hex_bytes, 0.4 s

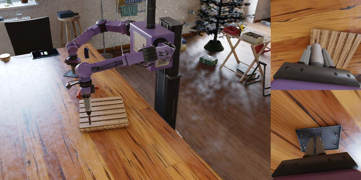R -480 962 1859, 0 100 0, -98 0 19, 9. L -265 818 1199, -1 100 0, -12 0 99, 37. Base. Camera 987, 0 52 86, 100 0 0

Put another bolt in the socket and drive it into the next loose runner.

8047F885A800800800E6780E8008268017F07FFB5E800800800
